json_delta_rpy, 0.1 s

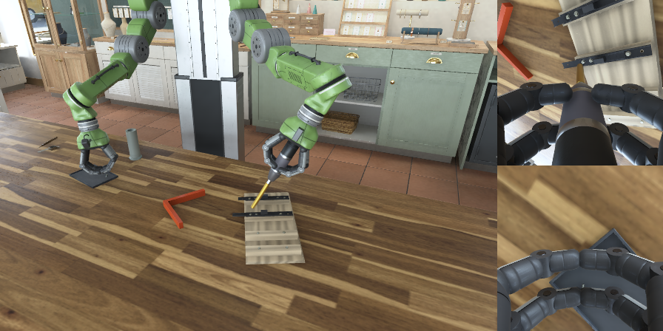R 444 -189 36, 11 16 -98, 43 -90 -10, 0, tips 18 -6 130, 18 6 130, -18 6 129, -18 -6 130. L 533 405 161, 14 -46 -88, 12 89 -45, 14, tips 19 16 130, 18 -14 130, -18 -9 128, -18 11 129. Base. Camera 1336 531 589, -86 -21 -46, -23 97 -1

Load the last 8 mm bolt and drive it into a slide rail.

{"right": {"position": {"x": 0.1, "y": -1.0, "z": -1.7}, "rotation": {"roll": -1.3, "pitch": 0.5, "yaw": -1.8}, "grip": 0.01, "thumb": {"thumb_x": 0.0, "thumb_y": -3.6, "thumb_z": 1.0}, "index": {"index_x": 0.0, "index_y": 4.5, "index_z": 1.5}, "middle": {"middle_x": 0.0, "middle_y": 4.0, "middle_z": 1.5}, "ring": {"ring_x": 0.0, "ring_y": -4.5, "ring_z": 1.5}}, "left": {"grip": 0.00}}
